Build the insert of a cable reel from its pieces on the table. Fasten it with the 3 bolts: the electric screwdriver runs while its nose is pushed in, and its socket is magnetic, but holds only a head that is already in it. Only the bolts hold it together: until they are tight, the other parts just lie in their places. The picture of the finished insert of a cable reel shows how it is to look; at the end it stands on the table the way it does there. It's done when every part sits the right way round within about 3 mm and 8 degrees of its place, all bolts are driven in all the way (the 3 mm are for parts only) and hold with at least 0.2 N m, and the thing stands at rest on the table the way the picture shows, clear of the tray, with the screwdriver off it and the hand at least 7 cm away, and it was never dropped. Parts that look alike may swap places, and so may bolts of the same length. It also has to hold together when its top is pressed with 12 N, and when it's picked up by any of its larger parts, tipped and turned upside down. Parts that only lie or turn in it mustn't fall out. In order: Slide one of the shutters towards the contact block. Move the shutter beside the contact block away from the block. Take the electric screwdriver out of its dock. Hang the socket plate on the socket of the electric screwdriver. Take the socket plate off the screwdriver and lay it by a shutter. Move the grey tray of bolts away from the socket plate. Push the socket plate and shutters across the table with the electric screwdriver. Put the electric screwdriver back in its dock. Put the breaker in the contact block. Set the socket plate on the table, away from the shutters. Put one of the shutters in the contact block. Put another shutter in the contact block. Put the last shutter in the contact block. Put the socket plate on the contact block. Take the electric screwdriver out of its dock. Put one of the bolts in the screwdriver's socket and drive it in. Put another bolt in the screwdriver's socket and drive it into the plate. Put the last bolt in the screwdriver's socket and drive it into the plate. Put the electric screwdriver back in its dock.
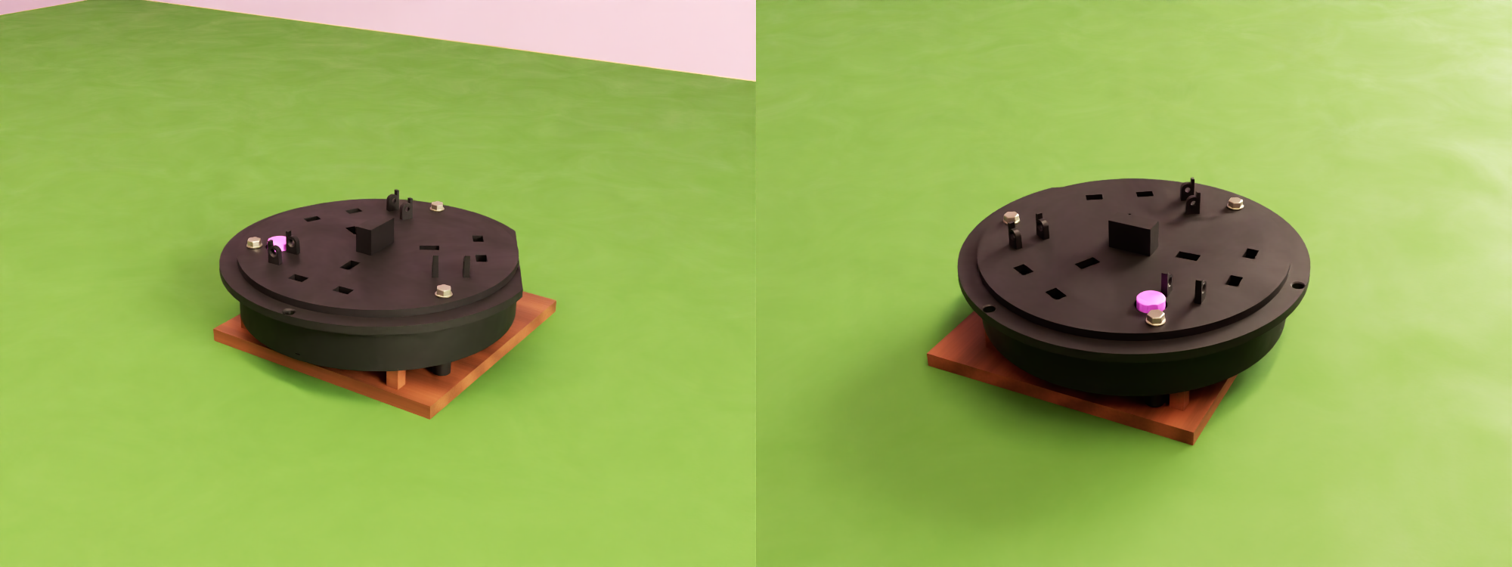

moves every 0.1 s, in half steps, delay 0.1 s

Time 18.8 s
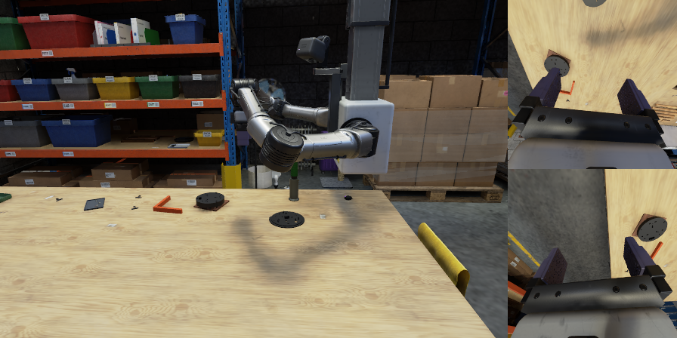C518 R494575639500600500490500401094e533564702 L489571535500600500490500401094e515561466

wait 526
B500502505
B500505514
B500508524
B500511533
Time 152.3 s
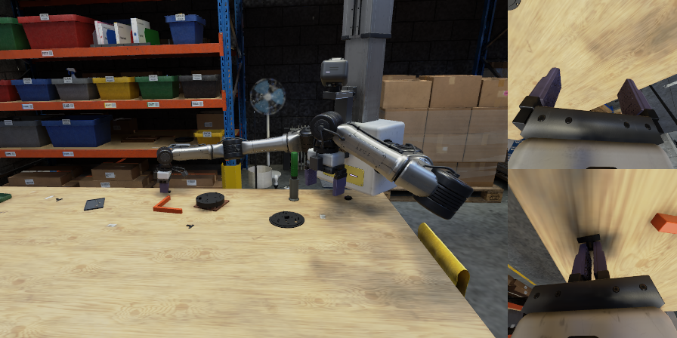C518 R387649616488599499508500400008e472602633 L547592467500600500557500418094e611583432

hold
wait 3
R500502500
R500504500
R500506500
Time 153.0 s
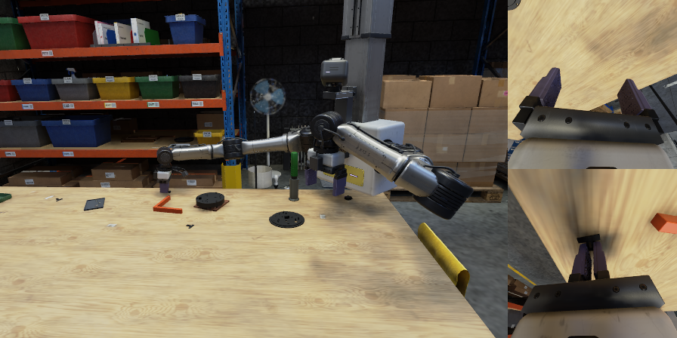C518 R387649616488599499508500400008e472603633 L547592467500600500557500418094e611583432

hold
R500504500
R500504500
R500504500
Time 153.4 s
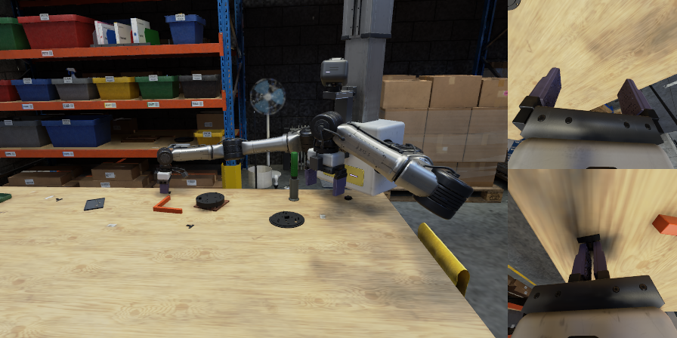C518 R387650616488599499508500400008e472603633 L547592467500600500557500418094e611583432

hold
R500502500
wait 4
R500500500500498500510
hold
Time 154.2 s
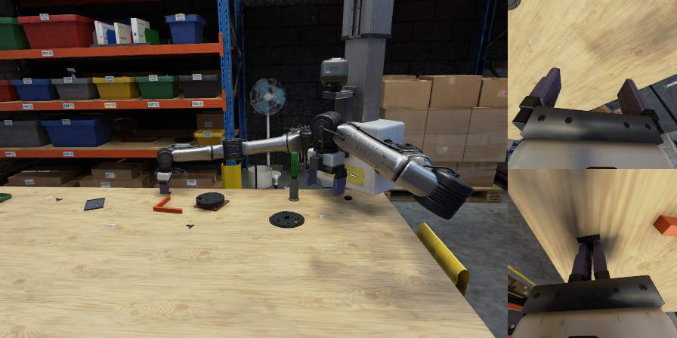C518 R387651616488599499508500400008e472603633 L547592467500600500557500418094e611583432

R500500500500500500500
hold
hold
R500498500
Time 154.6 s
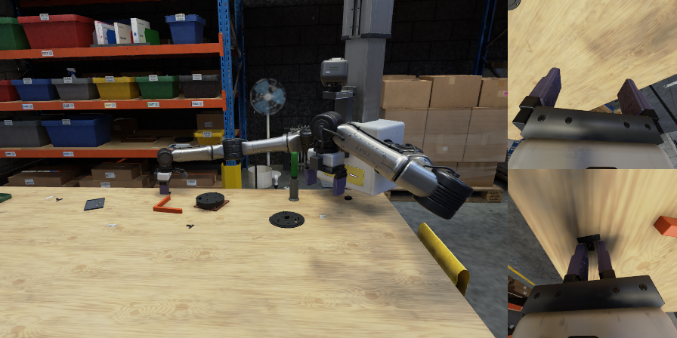C518 R387651616488599499509500400018e472603633 L547592467500600500557500418094e611583432

R500494500
R500486500
R500478500
R500472500
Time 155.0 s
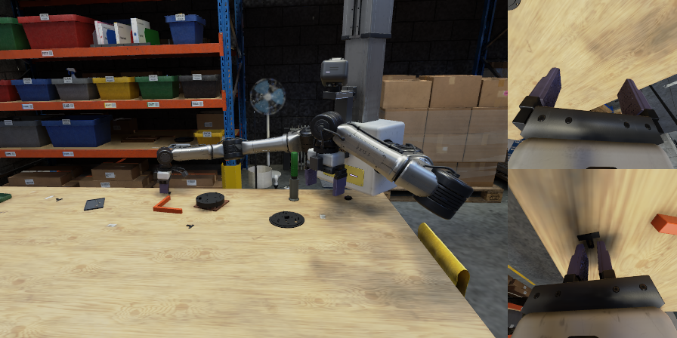C518 R387648616488599499509500400018e472602634 L547592467500600500557500418094e611583432

R498470501
R498474501
R500480500
R500488500
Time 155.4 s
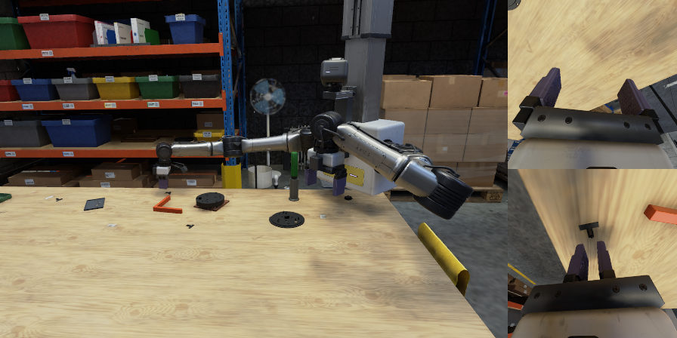C518 R387642616488599499509500400018e472600634 L547592467500600500557500418094e611583432

hold
hold
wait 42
R500498500 L500498500
R500492500e501488502 L500492500e504486499
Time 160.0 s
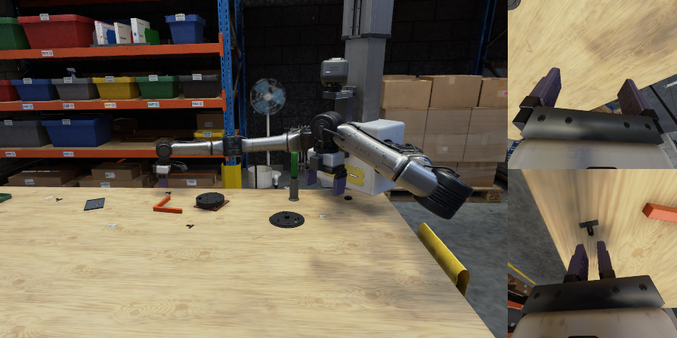C518 R387642616488599499509500400018e472599634 L547592467500600500557500418094e611583432

R500480500e501474502 L500480500
R500464500e501462502 L500466500e502462499
R501454498e500454500 L500454500e500454500
R500444500e500444500 L500444500e500444500
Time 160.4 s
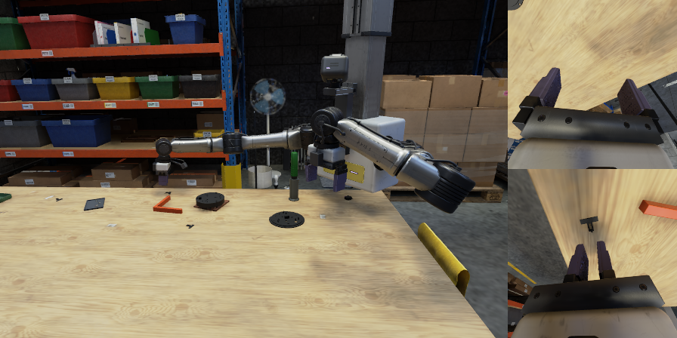C518 R387636616488599499509500400018e472592634 L547586467500600500557500418094e611575432

R500438500e500436500 L500438500e500438500
R500432500e500432500 L500434500e500432500
R500432500e501432498 L498434499e498432499
R500436500e501436496 L498436499e499436498
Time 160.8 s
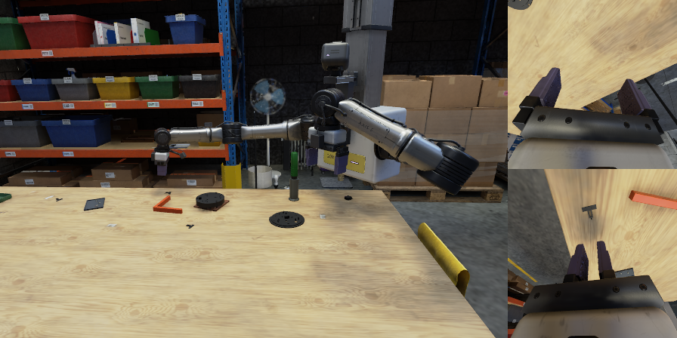C518 R387623616488599499509500400018e472578634 L547573467500600500557500418094e611561433

R500446500e503444497 L500444500e499444498
R500456500e503454497 L502456501e499454496
R500468500e503466497 L502468501
R500482500 L500482500
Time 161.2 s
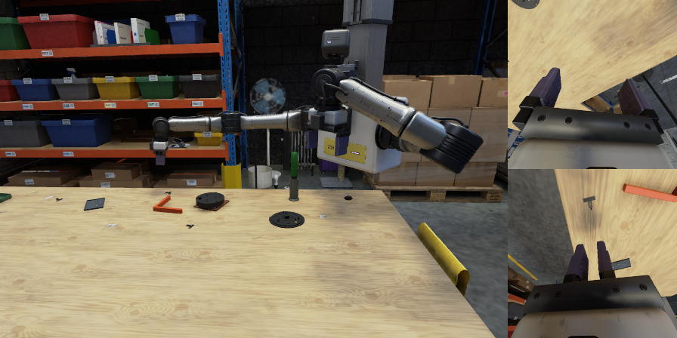C518 R387612616488599499509500400018e472568634 L547561467500600500557500418094e612551433

hold
R502502501
hold
hold
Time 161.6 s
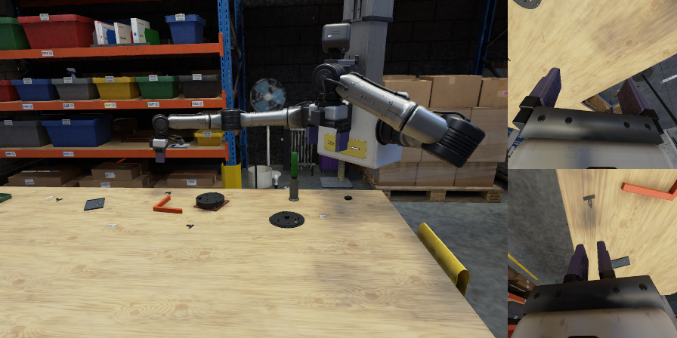C518 R387611616488599499509500400018e472567635 L547560467500600500557500418094e612550433

hold
hold
B497496496
B489488487
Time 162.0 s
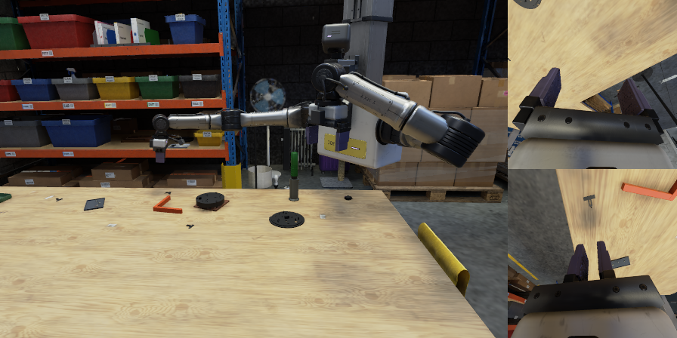C518 R387611617488599499508500400018e472567636 L546560467500600500557500418094e611550433

B480477476
B472466465
B466457457
B463452453
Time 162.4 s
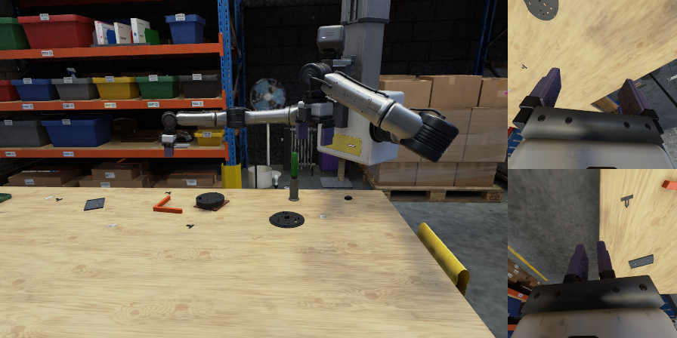C518 R393610655488599500499500400018e480567665 L538560490500600500549500413094e599550450

B464450452
B468452455
B474457460
B481465468
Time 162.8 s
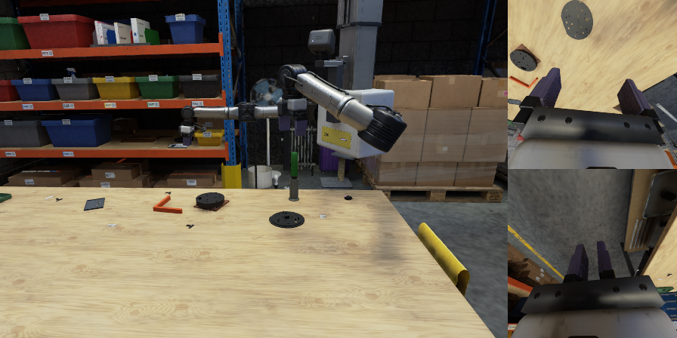C518 R406610709488599502486500401018e493567706 L527560526500600500537500407094e583550477

B488477479
B495490491
hold
hold
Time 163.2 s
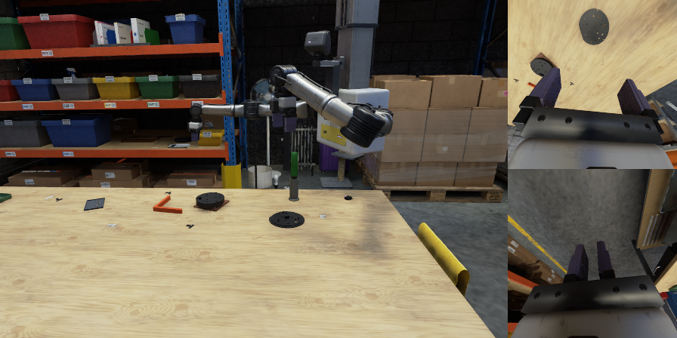C518 R410610723488599502482500402018e497567718 L524560536500600500533500406094e578550486

hold
R500498506
hold
hold
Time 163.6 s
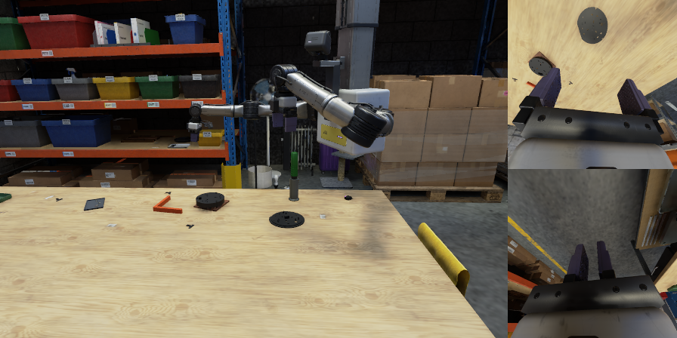C518 R410610722488599502482500402018e497567717 L524560536500600500533500406094e578550485

hold
hold
hold
hold
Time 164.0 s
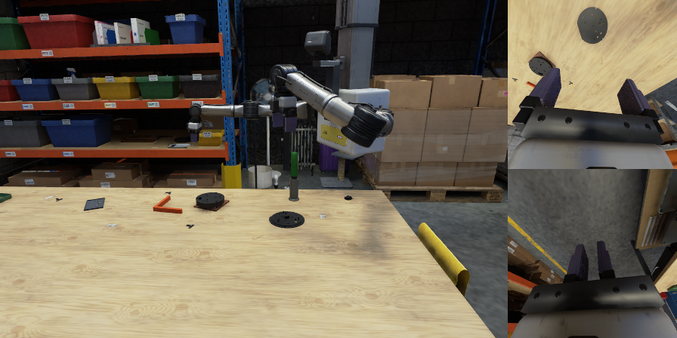C518 R410610722488599502482500402018e497567717 L524560535500600500533500406094e578550485

hold
hold
hold
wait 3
R503498495500500500526
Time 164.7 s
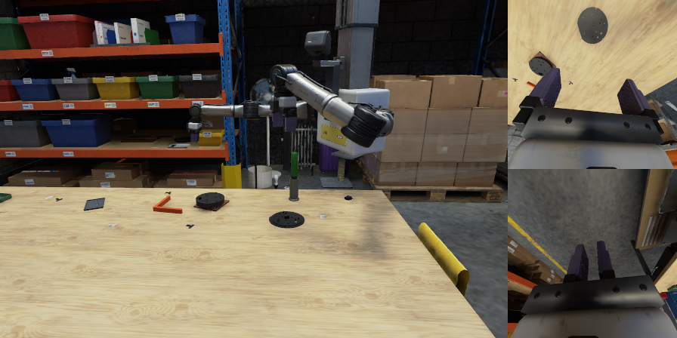C518 R410610722488599502482500402018e497567717 L524560535500600500533500406094e578550485

R512498487
R526496474501500498500
R541494461499500498500
R553492448499500498500
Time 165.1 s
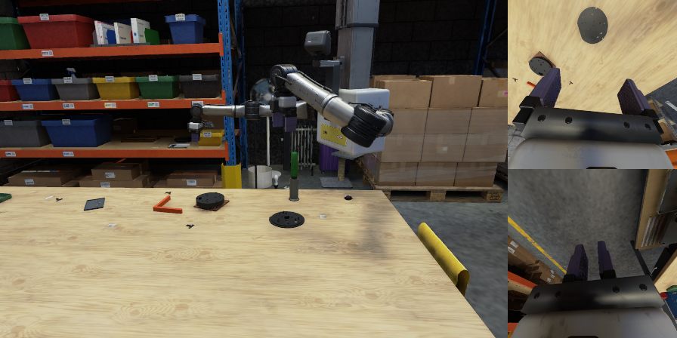C518 R414610718489599503482501402029e501569725 L524560535500600500533500406094e578550485

R566490439499500496500
R571488430498500493500
R573488428
R573488428499500496500e519496528
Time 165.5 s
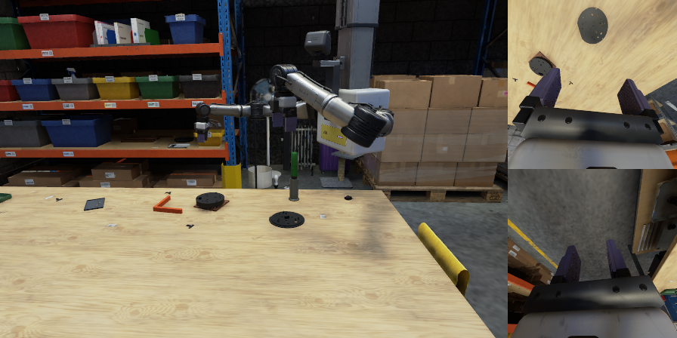C518 R427607705492600502482500402044e508571734 L524560535500600500533500406094e578550485

R574488427498500493500
R572488424498500493500
R570488426497500495500
R570488426497500495500
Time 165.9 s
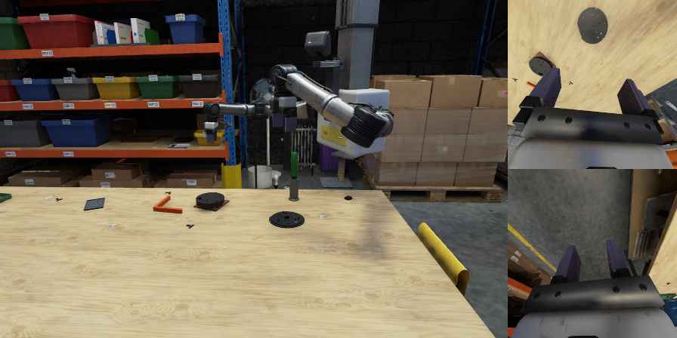C518 R443605689494600501482500402044e510570737 L524560535500600500533500406094e578550485

R572486426500500494500
R572486426500500494500
R570486424498500493500e488496484
R570486426
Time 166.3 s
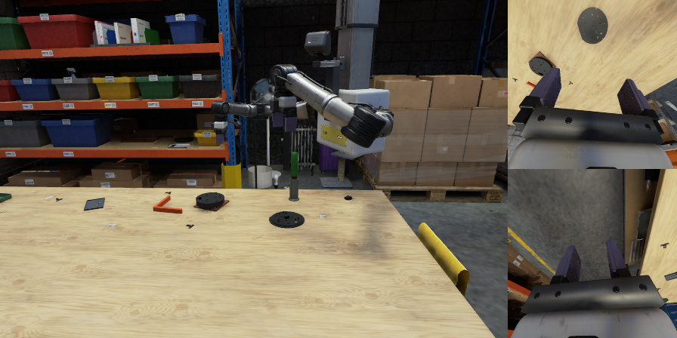C518 R458602673498600501482500402044e509571736 L524560535500600500533500406094e578550485

R570484426499500496500
R570486426500500494500
R572488426498500493500
R572490426497500495500
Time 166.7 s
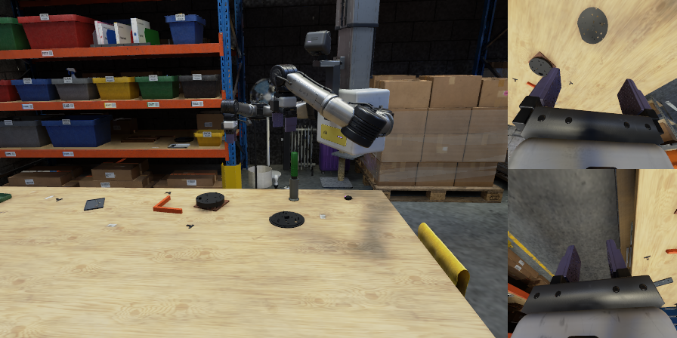C518 R473599658501600500482501402044e504571730 L524560535500600500533500406094e578550485

R572490426499500496500e473496455
R572488426500500494500e471478453
R569488427
R571490428497500495500e472488443
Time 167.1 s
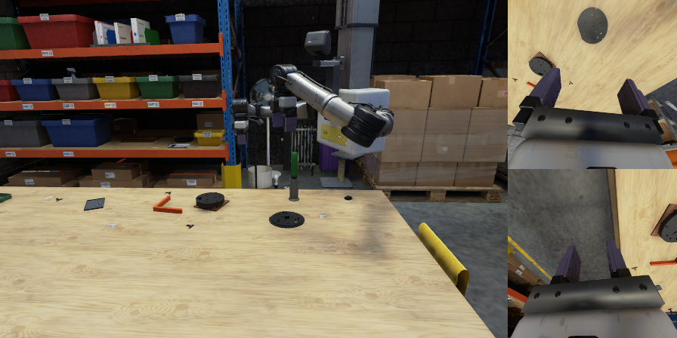C518 R488597642504600500482501402044e498569719 L524560535500600500533500406094e578550485

R575494427498500493500
R575490427
R574488427499500496500
R572488426499498496500
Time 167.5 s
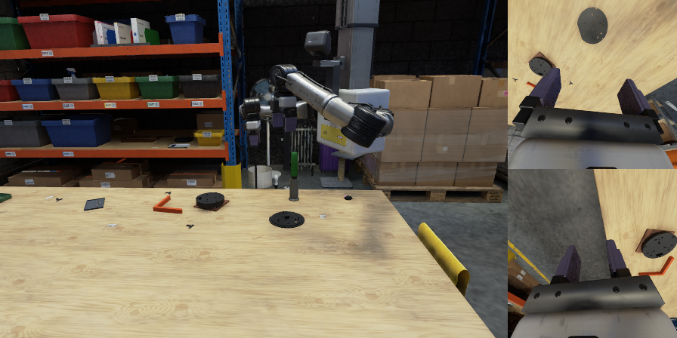C518 R504595627507600499481500402044e492568704 L524560535500600500533500406094e578550485

R569488427498498493500
R569488427
R571488428499500496500
R572488426499500496500
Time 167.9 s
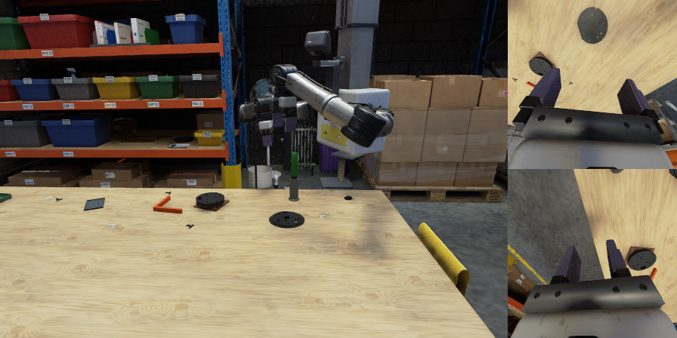C518 R519592611510599498482500402044e489566684 L524560535500600500533500406094e578550485

R569488427497500495500
R566490431497500495500
R565494437499500496500
R556498445499500496500
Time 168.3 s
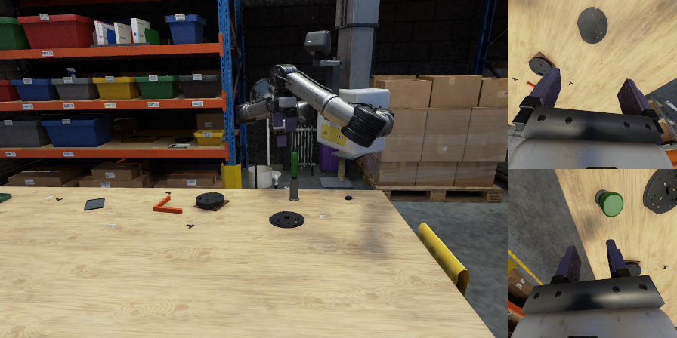C518 R533590596514599497482500402044e489565664 L524560535500600500533500406094e578550485

R544504458
R530508475499500498500
R514510487
R503510495
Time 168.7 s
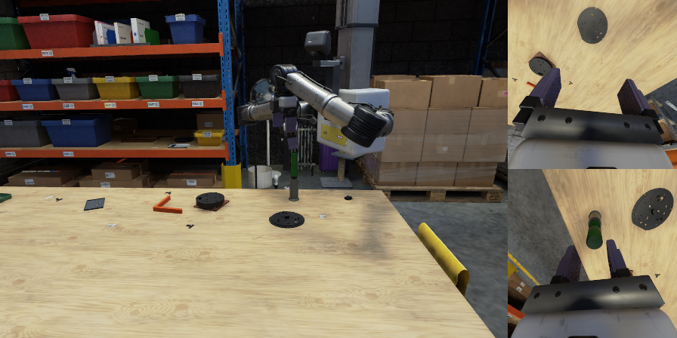C518 R542591588516599497482500402044e491565656 L524560535500600500533500406094e578550485

hold
hold
hold
hold
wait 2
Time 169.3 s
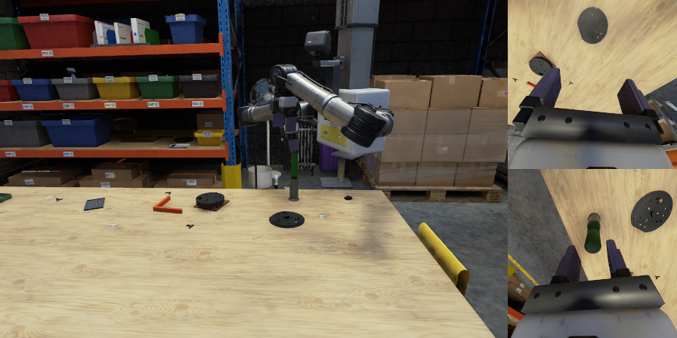C518 R542592588516599497482500402044e491566656 L524560535500600500533500406094e578550485

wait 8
R502502501
R502506501
R502514501
R500522500
R501528498
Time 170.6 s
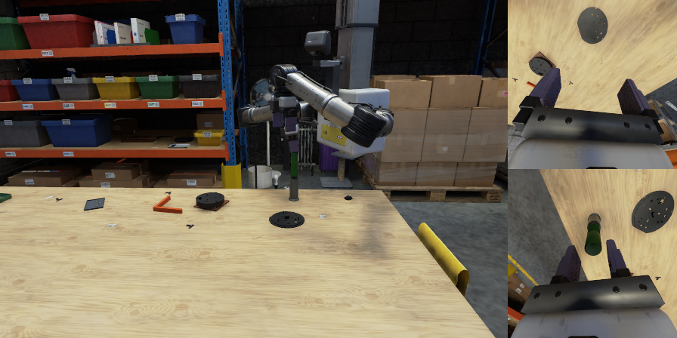C518 R542595588516599497482500402044e491568656 L524560535500600500533500406094e578550485

R501532498
R501534498
R500532500
R499528502
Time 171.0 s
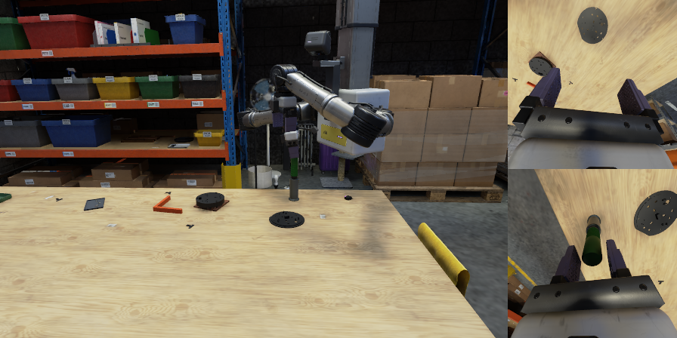C518 R542602587516599497482500402044e491572656 L524560535500600500533500406094e578550485

R499524502
R500518500
R500510500
hold
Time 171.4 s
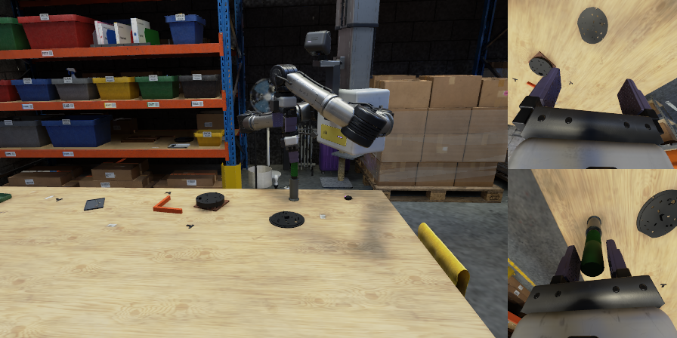C518 R542606588516599497482500402044e492574657 L524560535500600500533500406094e578550485

R499502502
R500502500500500500460
R500500500500500500460
R500500500500500500460
hold
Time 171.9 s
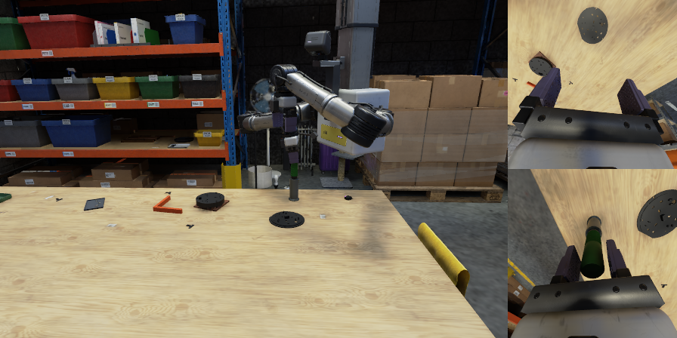C518 R542606588516599497482500402044e492574657 L524560535500600500533500406094e578550485

hold
R500500500500500500465
hold
hold
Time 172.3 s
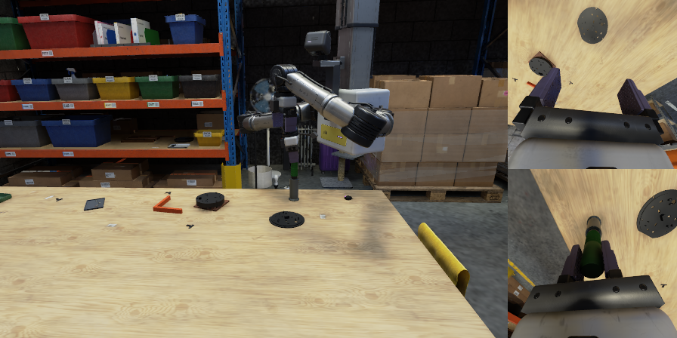C518 R542606588516599497482500402030e492574657 L524560535500600500533500406094e578550485

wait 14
R500498500
R500496500
R500488500
R500480500
R500470500
R502458501
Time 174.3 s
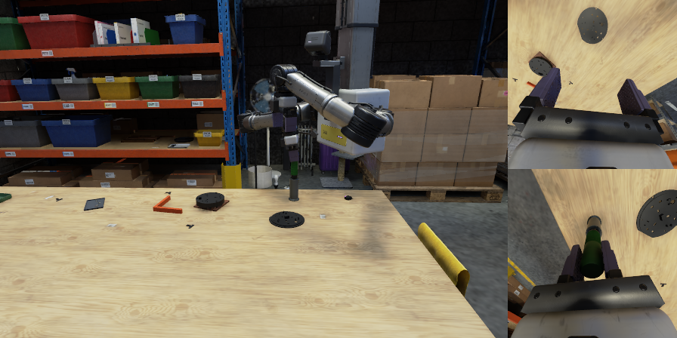C518 R542603588516599497482500402030e491572657 L524560535500600500533500406094e578550485

R502446501
R500438500
R498432499
R496428499
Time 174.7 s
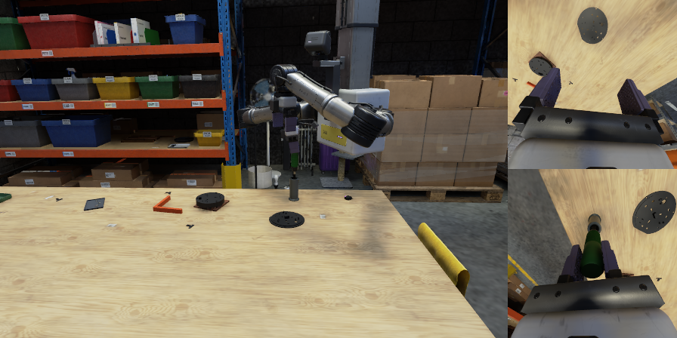C518 R542592588516599497482500402030e491564655 L524560535500600500533500406094e578550485

R496434499
R501442498e502450499
R502456499e503446503
R500470500e503454505
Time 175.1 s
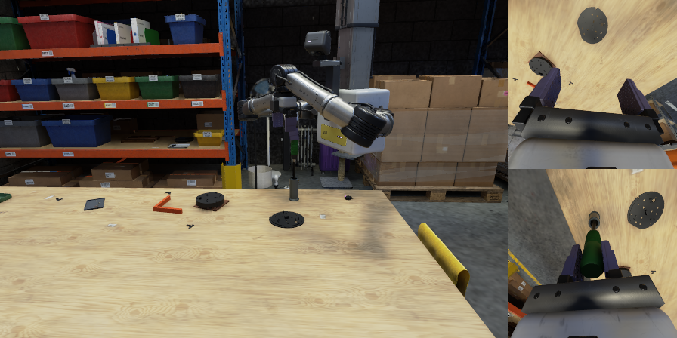C518 R542579588516599497482500402030e492554655 L524560535500600500533500406094e578551485

R498482499
hold
R500498500
hold
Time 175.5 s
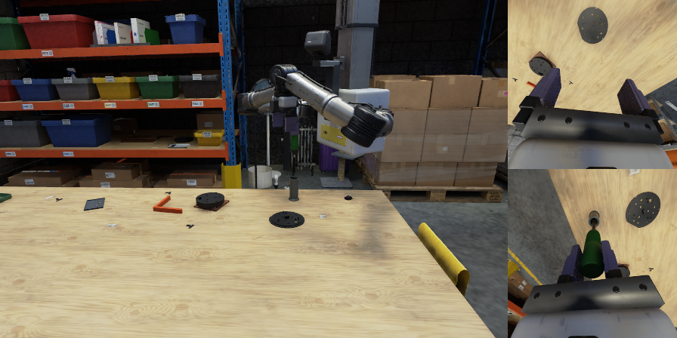C518 R542576588516599497482500402030e492551656 L524560535500600500533500406094e578550485

hold
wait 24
L500502500500500500460
L500512500500500500460
L502528501500500500460e512500493
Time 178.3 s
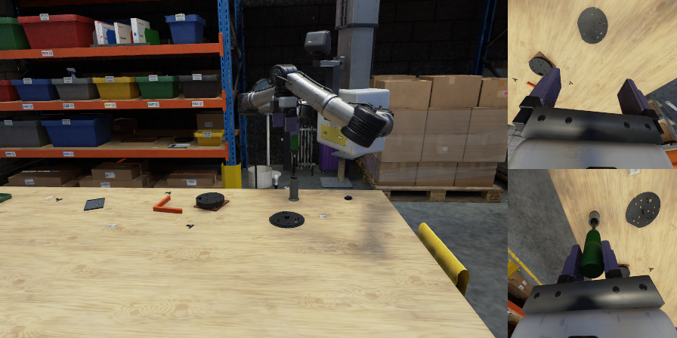C518 R542576588516599497482500402030e492551656 L524560535500600500533500406094e578550485

L504548501500502500500e523494490
L504564501e530490487
L504582501500502500460e528498487
L503590503500504500460
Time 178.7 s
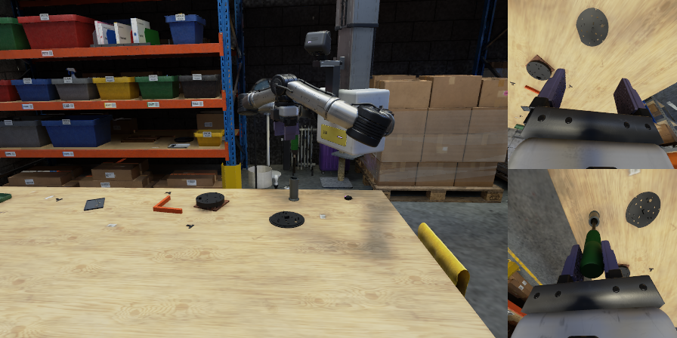C518 R542576588516599497482500402030e492551656 L525572536500600500533500405071e583549483

L501598502500504500460
L501600502502504501463e510542492
L503600503502504501500
L506598502500504500500
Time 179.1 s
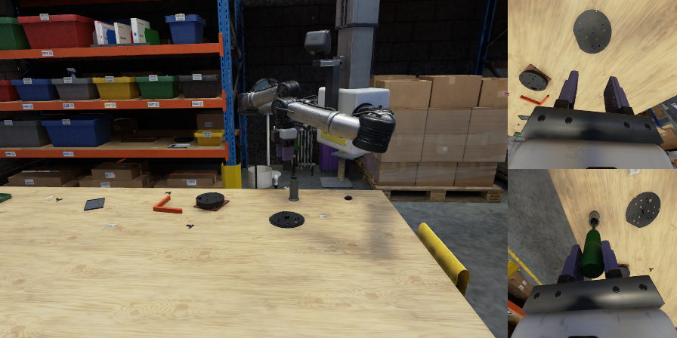C518 R542576588516599497482500402030e492551656 L525593536500600500530500405035e585558481

L505598503
L503600503500504500500
L501602502
L501600502499504502500
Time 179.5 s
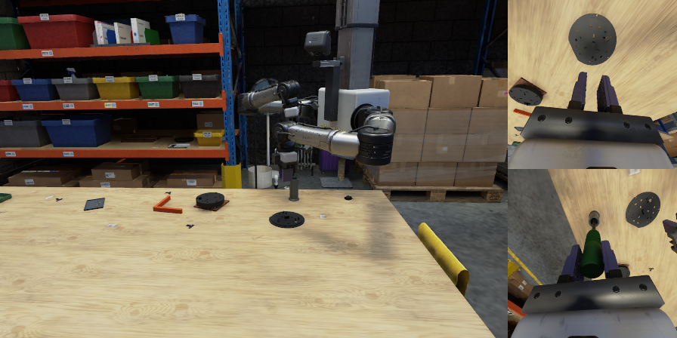C518 R542576588516599497482500402030e492551656 L526614537500600500527500404021e586568481

L501598502
L503592503500502500500
L502576501500502500500
L502560499
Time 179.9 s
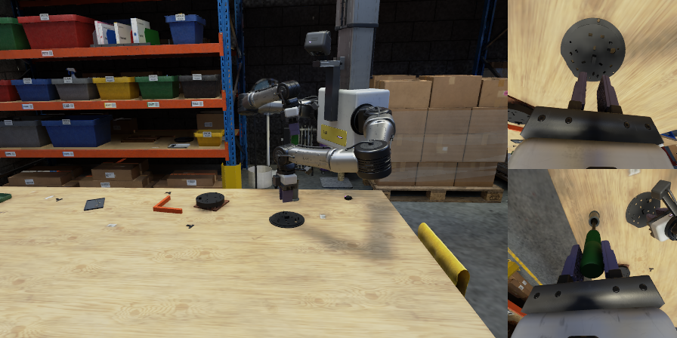C518 R542576588516599497482500402030e492551655 L527635537500600500525500403021e586578482

L501538498
L500520500
L500508500
L500502500500502500500
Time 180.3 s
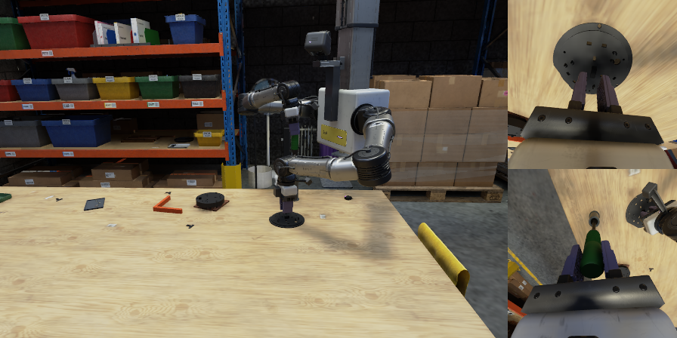C518 R542576588516599497482500402030e492551655 L527642537500600500525500403021e586580483

hold
L500500500500500500500
hold
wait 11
L500504500
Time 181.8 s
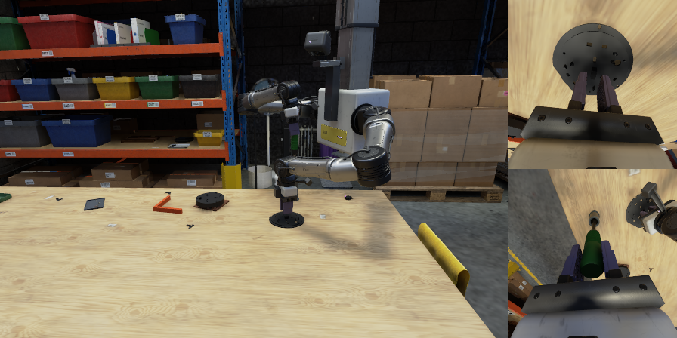C518 R542576588516599497482500402030e492551656 L527642537500600500524500403021e586581483

L501508498
L502516499
L502522499500498500500
L502526501
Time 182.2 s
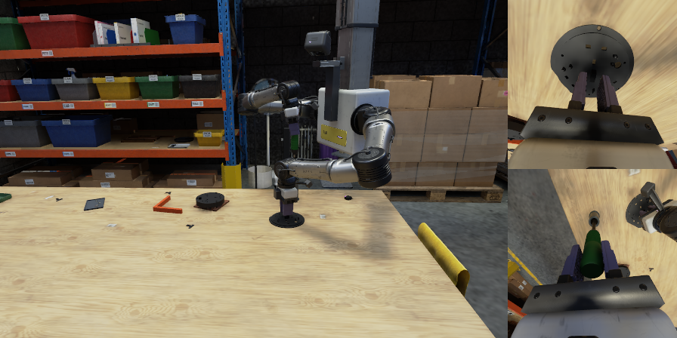C518 R542576588516599497482500402030e492551656 L528645537500600500525500403021e586582483

L502524501
L500518500
L501512498
hold
